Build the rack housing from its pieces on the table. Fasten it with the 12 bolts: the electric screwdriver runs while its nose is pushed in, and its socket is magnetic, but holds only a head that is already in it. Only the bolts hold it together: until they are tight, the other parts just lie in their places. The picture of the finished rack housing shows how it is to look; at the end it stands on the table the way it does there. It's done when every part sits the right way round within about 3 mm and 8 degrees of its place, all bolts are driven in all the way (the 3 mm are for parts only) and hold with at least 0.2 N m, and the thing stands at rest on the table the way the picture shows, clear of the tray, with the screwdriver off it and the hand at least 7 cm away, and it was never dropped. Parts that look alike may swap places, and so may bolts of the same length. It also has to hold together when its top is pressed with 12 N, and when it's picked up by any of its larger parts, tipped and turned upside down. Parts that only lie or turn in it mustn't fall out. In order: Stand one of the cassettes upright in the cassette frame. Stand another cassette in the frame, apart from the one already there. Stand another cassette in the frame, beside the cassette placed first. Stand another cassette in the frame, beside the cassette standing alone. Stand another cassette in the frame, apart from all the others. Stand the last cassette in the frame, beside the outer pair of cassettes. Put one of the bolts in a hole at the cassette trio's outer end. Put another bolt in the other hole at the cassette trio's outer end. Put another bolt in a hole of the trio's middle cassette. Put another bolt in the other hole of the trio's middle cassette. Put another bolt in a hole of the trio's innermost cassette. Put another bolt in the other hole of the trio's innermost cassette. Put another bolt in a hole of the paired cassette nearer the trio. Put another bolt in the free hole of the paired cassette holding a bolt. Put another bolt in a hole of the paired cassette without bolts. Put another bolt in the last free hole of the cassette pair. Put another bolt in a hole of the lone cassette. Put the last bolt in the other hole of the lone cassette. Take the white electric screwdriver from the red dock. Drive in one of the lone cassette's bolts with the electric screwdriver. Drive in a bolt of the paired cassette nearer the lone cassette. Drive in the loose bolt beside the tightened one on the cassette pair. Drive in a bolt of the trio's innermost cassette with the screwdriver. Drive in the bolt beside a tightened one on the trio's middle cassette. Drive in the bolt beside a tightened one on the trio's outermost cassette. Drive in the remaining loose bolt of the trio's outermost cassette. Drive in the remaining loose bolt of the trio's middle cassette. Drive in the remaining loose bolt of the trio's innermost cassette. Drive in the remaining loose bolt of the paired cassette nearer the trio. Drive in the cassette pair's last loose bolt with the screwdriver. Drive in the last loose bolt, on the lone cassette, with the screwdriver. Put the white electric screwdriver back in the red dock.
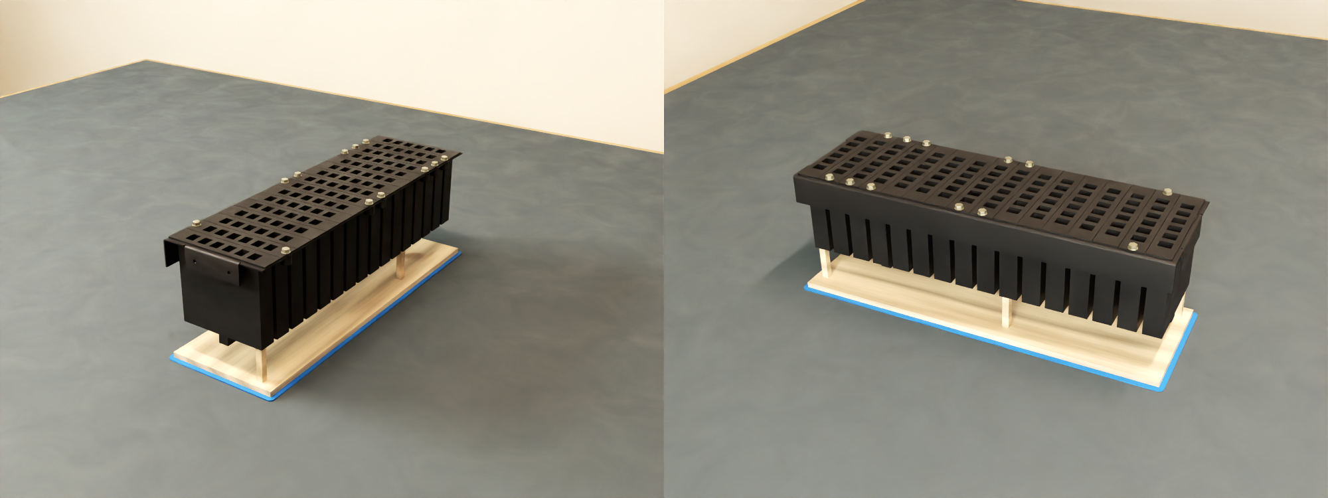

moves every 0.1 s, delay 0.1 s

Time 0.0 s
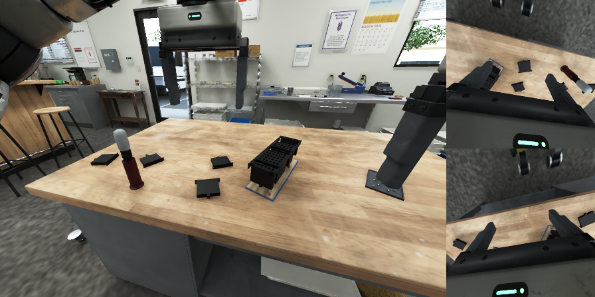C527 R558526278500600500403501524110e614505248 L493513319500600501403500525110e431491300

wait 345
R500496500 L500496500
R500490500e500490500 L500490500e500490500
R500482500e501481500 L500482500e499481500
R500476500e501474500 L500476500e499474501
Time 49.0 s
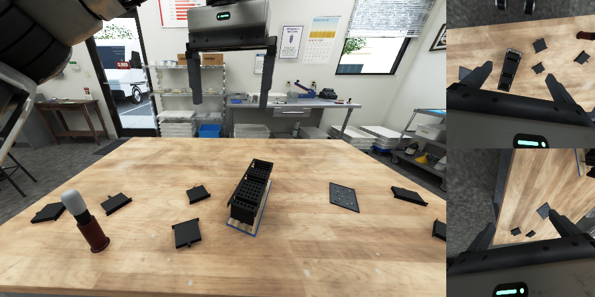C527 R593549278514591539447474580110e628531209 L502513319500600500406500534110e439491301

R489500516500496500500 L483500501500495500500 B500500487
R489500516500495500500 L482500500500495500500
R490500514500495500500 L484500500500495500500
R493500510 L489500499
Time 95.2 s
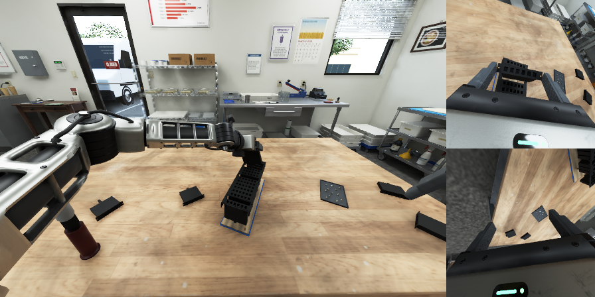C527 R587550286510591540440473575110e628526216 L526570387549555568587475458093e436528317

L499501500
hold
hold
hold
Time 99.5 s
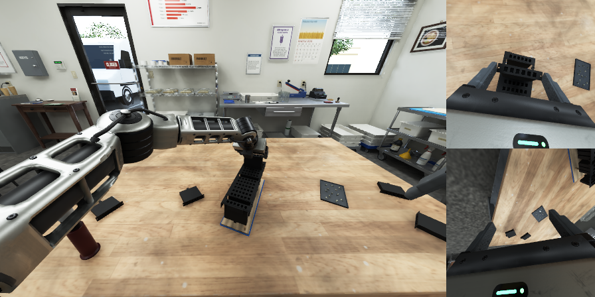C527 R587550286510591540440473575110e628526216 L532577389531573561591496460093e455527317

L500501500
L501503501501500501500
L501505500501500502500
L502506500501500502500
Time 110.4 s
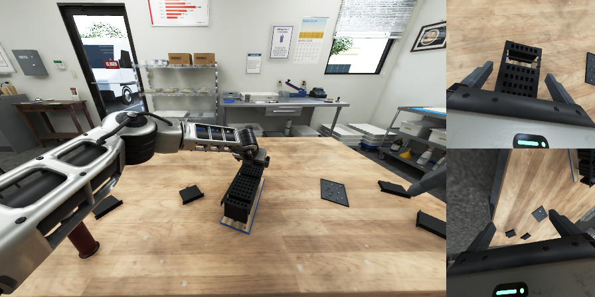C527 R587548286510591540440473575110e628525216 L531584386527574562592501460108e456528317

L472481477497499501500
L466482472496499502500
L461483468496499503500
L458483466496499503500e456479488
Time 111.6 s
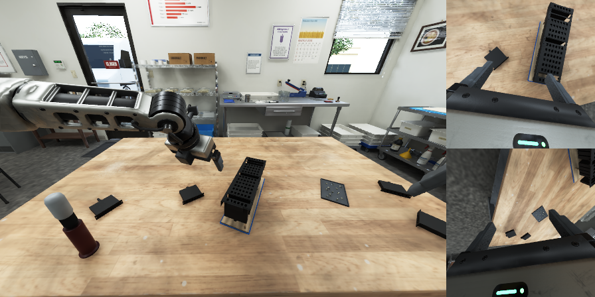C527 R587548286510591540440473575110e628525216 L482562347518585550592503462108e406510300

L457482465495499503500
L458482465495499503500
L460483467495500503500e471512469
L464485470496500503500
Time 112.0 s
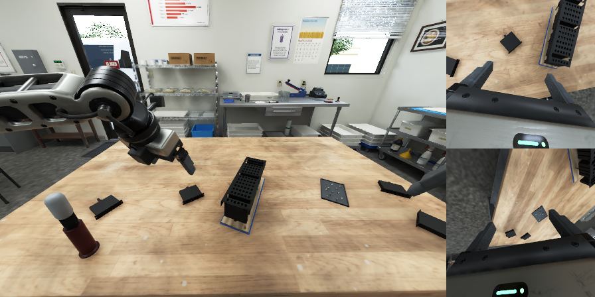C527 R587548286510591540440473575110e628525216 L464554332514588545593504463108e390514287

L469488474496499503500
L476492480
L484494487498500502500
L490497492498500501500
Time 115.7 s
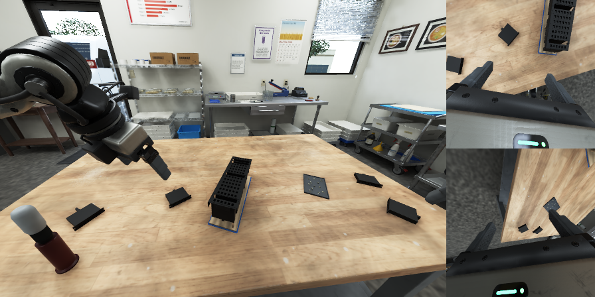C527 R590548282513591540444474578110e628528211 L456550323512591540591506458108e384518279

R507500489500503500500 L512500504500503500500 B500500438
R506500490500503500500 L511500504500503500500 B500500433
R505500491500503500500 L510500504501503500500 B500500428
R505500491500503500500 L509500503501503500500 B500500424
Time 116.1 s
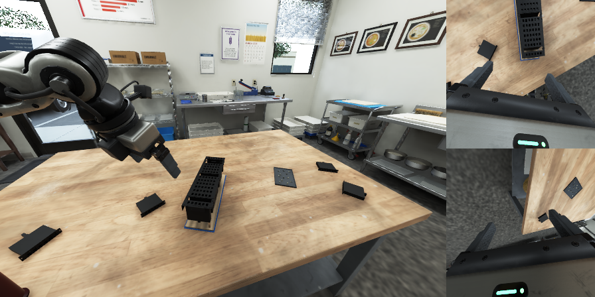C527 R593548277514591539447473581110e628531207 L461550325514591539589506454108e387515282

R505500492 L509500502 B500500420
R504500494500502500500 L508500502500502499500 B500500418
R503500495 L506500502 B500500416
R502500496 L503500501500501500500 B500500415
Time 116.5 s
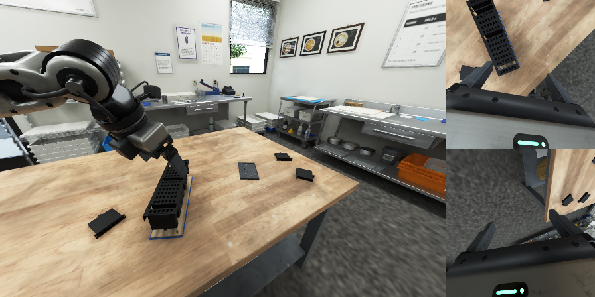C527 R595548274516591539450473582110e628533204 L465550326516591539587506451108e389514284

R502500497499501500500 L502500501 B500500415
R501500499 B500500416
R499500501 L500500500 B500500418
R499500502 L498500499 B500500420
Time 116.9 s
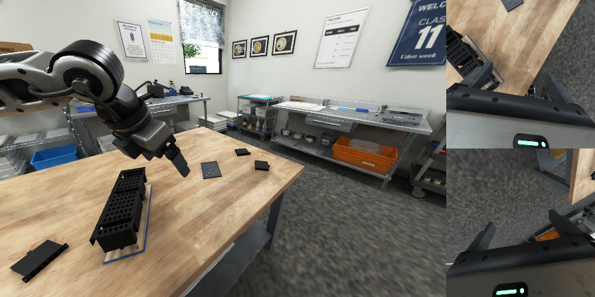C527 R596548273516591538451474583110e628534203 L466550327516591539587506451108e390513285

R498500503500499500500 L497499498 B500500423
R498500504 L496499498500499500500 B500500427
R497500505500498500500 L494500498500498500500 B500500432
R496500507500498500500 L492500498500498500500e495502493 B500500438
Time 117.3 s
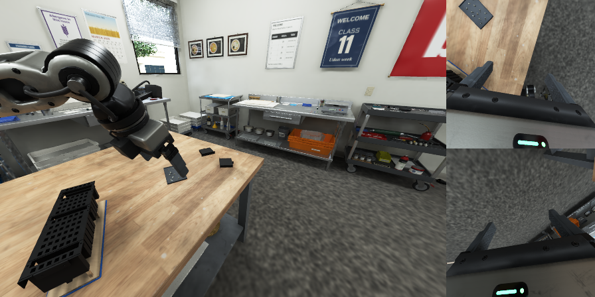C527 R595548274516591538451474583110e628533204 L465549326516591539587506451108e389514284

R495500508500498500500 L491500498500498500500 B500500444
R495500509500497500500 L490500497500497500500 B500500450
R494500510500497500500 L489500496500497500500 B500500457
R493500510500497500500 L488500496500497500500 B500500465
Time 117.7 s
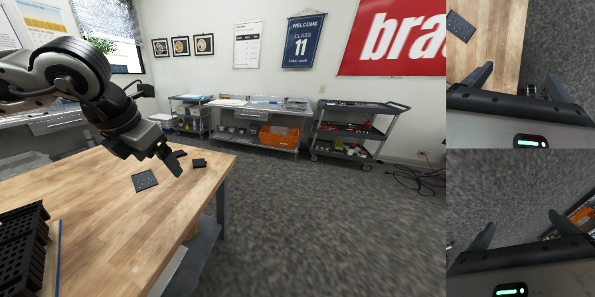C527 R593548277514591539448473581110e628531207 L462549325514591539589506454108e387515282

R492500511500497500500 L487500496500497500500 B500500473
R492500512500496500500 L487500495500496500500 B500500481
R492500512500496500500 L487500495500496500500 B500500489
R492500512500496500500 L487500495500496500500 B503500496
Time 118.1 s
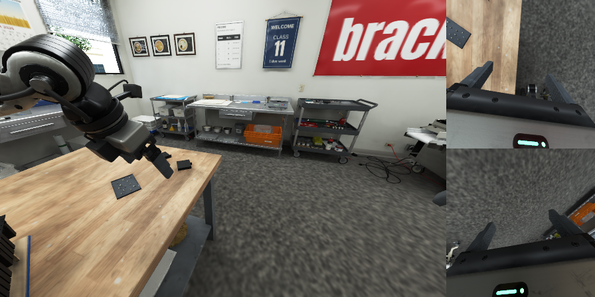C527 R590548282512591540444474578110e628528212 L456549323512591540591506459108e384518279

R492500511500497500500 L487500495500497500500 B514500500
R494500509500498500500 L491501497500498500500 B530500501
R497501507500498500500 L495502500 B544500500
R499501504500499500500 L498501501499499500500 B553500499
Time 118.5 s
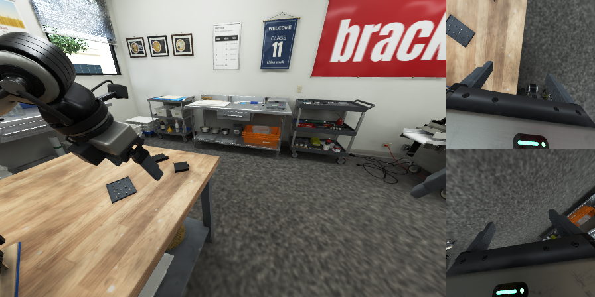C527 R587548286511591540440473576110e629526217 L451549321511591541593506463108e381522276

R500500500 L500500500 B556500499
R500500500 B553500500
B544500500
B530500500
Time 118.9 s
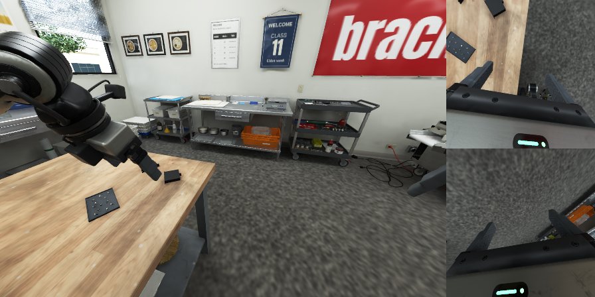C527 R587548286510591540440474575110e628526216 L451549321511591540593506463108e381522275

B513500500
R499499499 L499499498 B502500503
R498499500501499500500 L497499496501499500500 B498500509
R496499505500498500500 L493500497500498500500 B499500516
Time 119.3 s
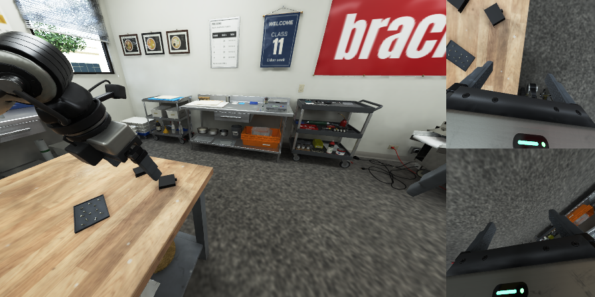C527 R587548287510591540440474575110e628526217 L451549321510591540593506463108e381522275

R493500509500497500500 L490500496500497500500 B500500524
R492500510500497500500 L488500495500497500500 B500500531
R492500510500497500500 L488500494500497500500 B501500538
R492500509500497500500e498492509 L489500494500497500500 B501500544
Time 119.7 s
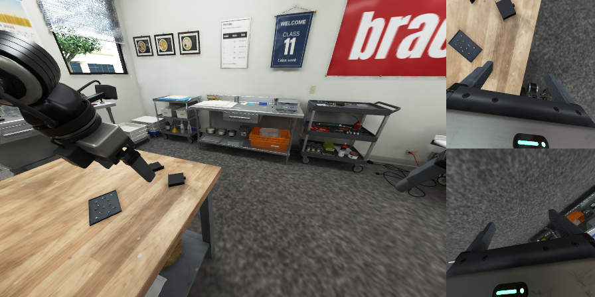C527 R584548290509591541437473573110e628524220 L447549319509591541594506467108e379525273

R492500509500497500500 L490500495500497500500 B501500550
R492500508500497500500 L490500495500497500500 B500500556
R492500508500497500500 L490500494500497500500 B500500561
R493500508500497500500 L491500495500497500500 B500500566
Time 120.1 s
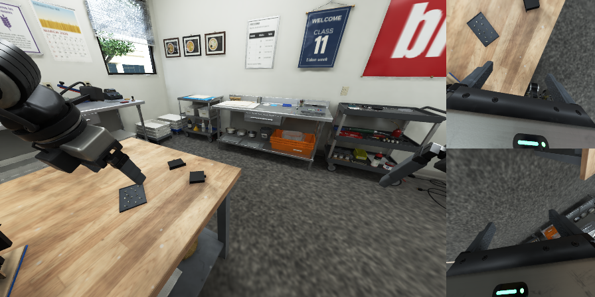C527 R581548293507591541434473570110e627522224 L443550317507591541596505471108e377529270

R493500507 L492500495 B500500571
R494500507500498500500 L492500495500498501500 B500500575
R494500506500498500500 L492500496500498501500 B500500578
R495500505501498500500 L494500497500498500500 B500500581
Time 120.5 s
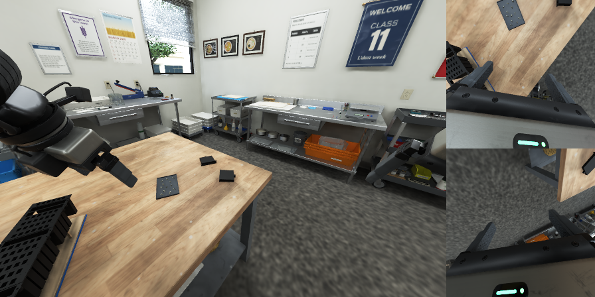C527 R578548297505591541431474568110e626521228 L439550315506591542596506474108e376532267

R496500504501498500500 L495500497500498500500 B500500583
R496500503 L496500497 B500500585
R497500503500499500500 L497500498499499500500 B500500586
R498500502 L498500498 B500500586
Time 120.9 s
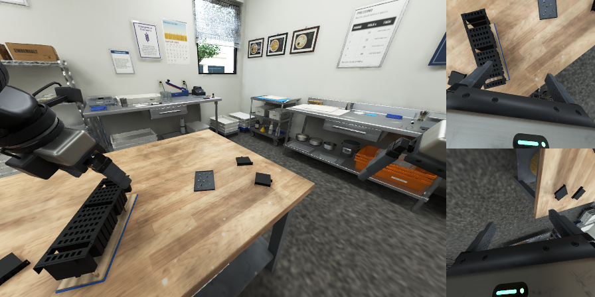C527 R576548298504591542430473566110e626520230 L437550313505591542597506477108e376534266

L499500499500499500500 B500500586
B500500585
B500500584
R501500499 L501500501 B500500582
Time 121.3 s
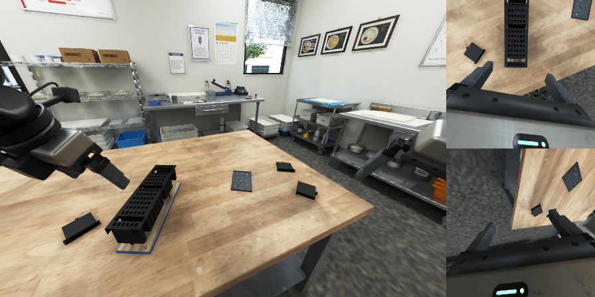C527 R576548299504591542429473566110e626520231 L436550313504591542597505478108e375534265

R502500498 L502500501500501500500 B500500579
R503500497500501500500 L503500502 B500500576
R504500496 L505500503500502500500 B500500572
R504500495500502500500 L506500503 B500500568
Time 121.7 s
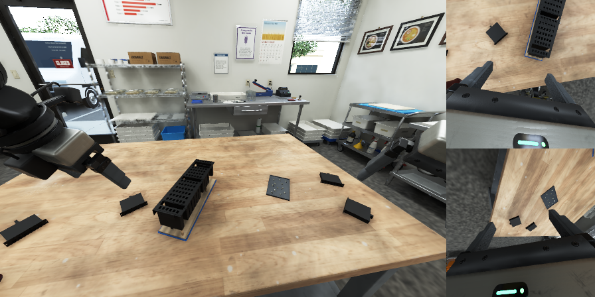C527 R576548298504591541430473566110e626520230 L437550313505591542597505477108e376534266

R505500495500502500500 L506500503500502500500 B500500563
R505499494500502500500 L506500504500502500500 B500500558
R506499494500502500500 L507500505500502500500 B500500553
R507500493500503500500 L509500505500502501500 B500500547
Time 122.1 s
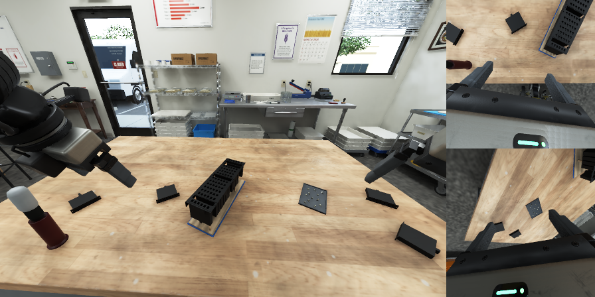C527 R578548296505591541431473568110e627521227 L439550315506591542596505474108e376532267

R508500492500503500500 L510500505500503501500 B500500540
R508500491500503500500 L510500506500503500500 B500500533
R508500491500503500500 L510500506500503500500 B500500526
R508500491500503500500 L511500506500503500500 B500500519
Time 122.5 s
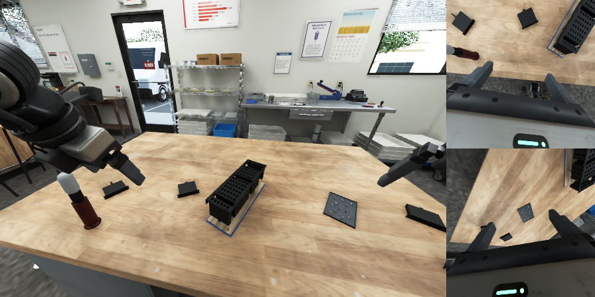C527 R581548293507591541434473571110e627523224 L443550317507591541595506470108e378528270

R508500490500503500500 L512500506500503500500 B500500512
R508500490500503500500 L512500506500503500500
R508500491500503500500 L511500505500504500500
R507500492500503500500 L509500504e503492502
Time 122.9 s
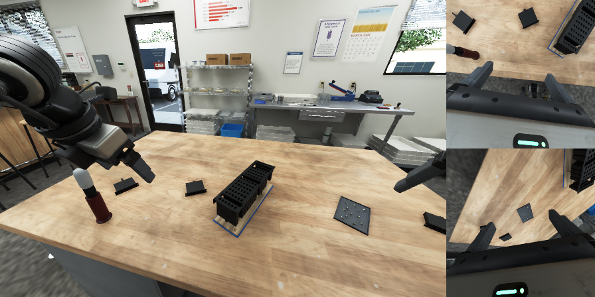C527 R585548289509591541438473573110e628525219 L448550320509591541594506466108e380524274

R504500495e500501494 L505500502
R502500498 L503499501500501499500
hold
L500501500500500500500
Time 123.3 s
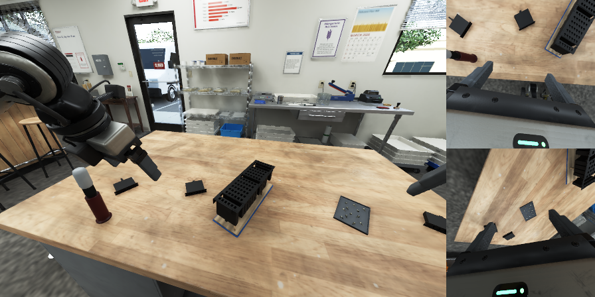C527 R587548287510591541440473575110e628526216 L451549321510591540593506463108e381521275

hold
hold
hold
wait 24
R503502501
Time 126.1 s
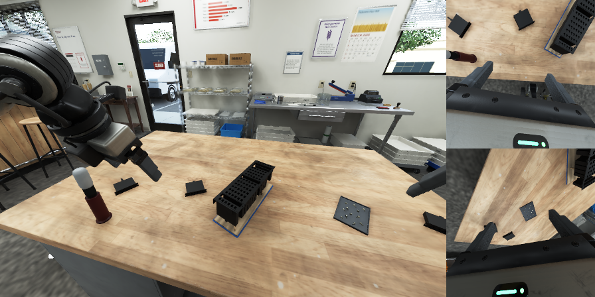C527 R587548287510591541440473575110e628526216 L451550321510591540593506463108e381521275

R508505503500500499500
R516509506500500498500
R524513510501500496500
R532517514501499495500
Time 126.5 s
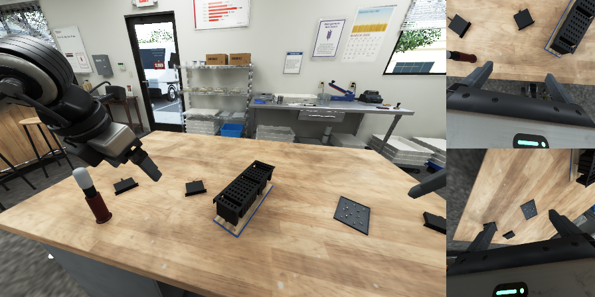C527 R592551288512591541439474575110e628527215 L451550321510591540593506463108e381521275

R538522517501499494500
R543525519502499493500
R545525521502499493500
R547525520502499493500
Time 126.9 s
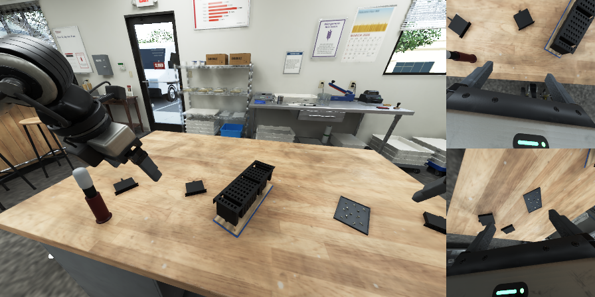C527 R608560296519588543436478573110e629532211 L451550321510591540593506463108e381521274

R548526519502499492500
R548526518502499492500
R548526519502499493500
R548526521502499493500
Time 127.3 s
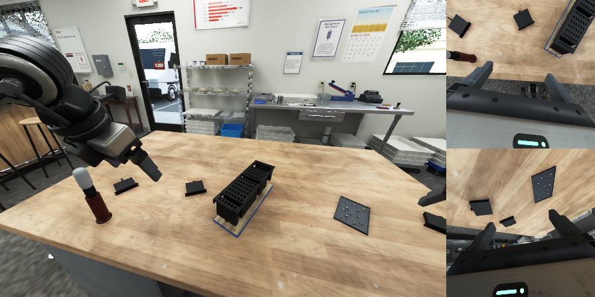C527 R628571304527585545433484572110e629535209 L451550321510591541593506463108e381521275

R547528523502499492500
R546528523502499492500
R546527521502499493500e501499518
R546526520502499493500
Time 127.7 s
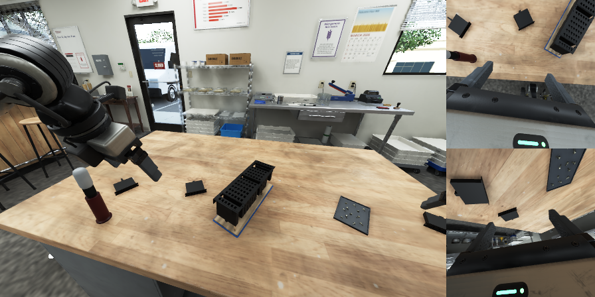C527 R648583313535581547430489571110e629536214 L451550321510591541593506463108e381521274

R545526520502499492500
R545526521502500492500
R546525521502500493500
R541523519502499494500
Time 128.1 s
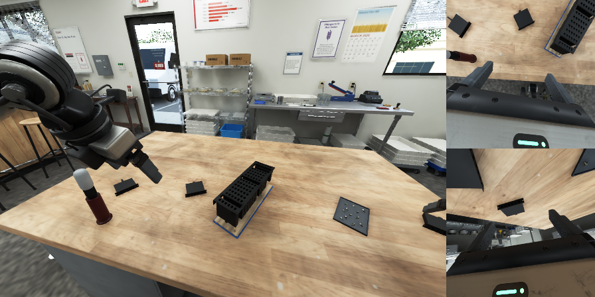C527 R668596322543576549429495570110e629538224 L451551321510591540593506463108e381522274

R534521517502499495500e494507531
R525517513502499496500
R518511510501500496500
R510508506501500498500
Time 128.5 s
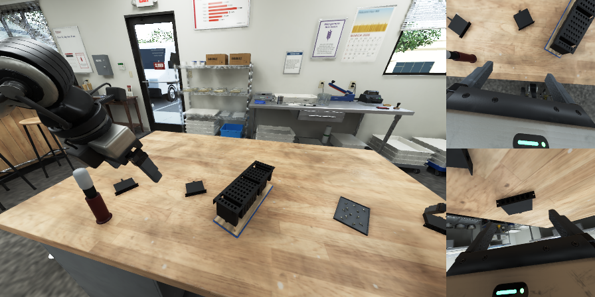C527 R681604328548572551428499569110e626541236 L451550321510591540593506463108e381522274

R505505503
hold
hold
hold
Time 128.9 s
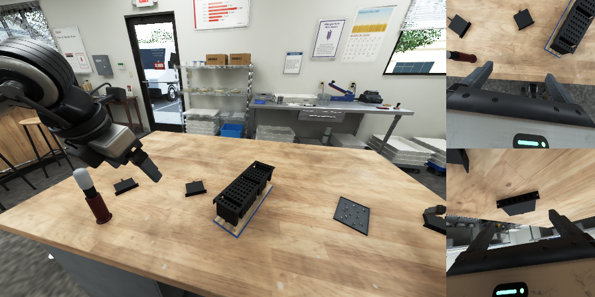C527 R683606329548571551428499569110e625543239 L451550321510591541593506463108e381522274

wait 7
R500501500
R500503500
R499505499
R499507499
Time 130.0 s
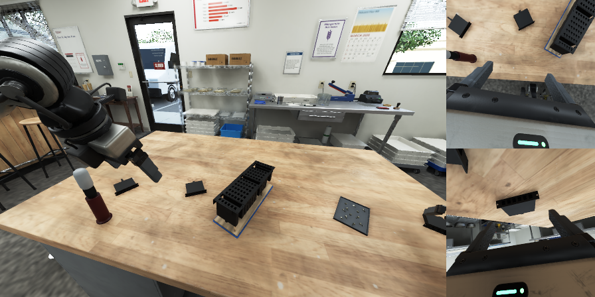C527 R683606329548571552428499569110e625543240 L451550321510591540593506463108e381522274

R499509498500500500496
R499511498
R499511499
R499510500
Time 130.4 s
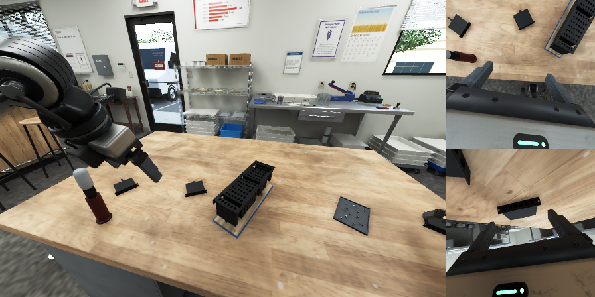C527 R683610328548571552428499569106e625545240 L451550321510591540593506463108e381522274

R499509500
R500508500
R500507500500500500497
R500507500
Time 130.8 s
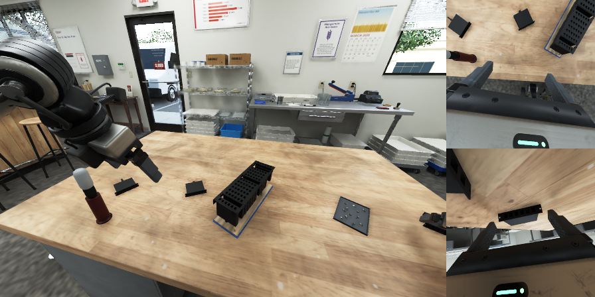C527 R683614328548571552428499569106e625546241 L451550321510591540593506463108e381522274

R500507500
R500507500
R500506500
R501504500
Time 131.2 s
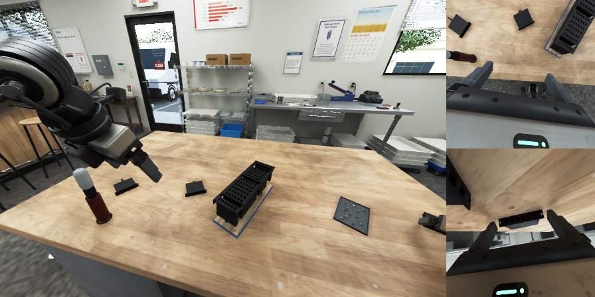C527 R683617328548571552428499569103e624548242 L451550321510591540593506463108e381522274

hold
hold
hold
R500500500500500500477
hold
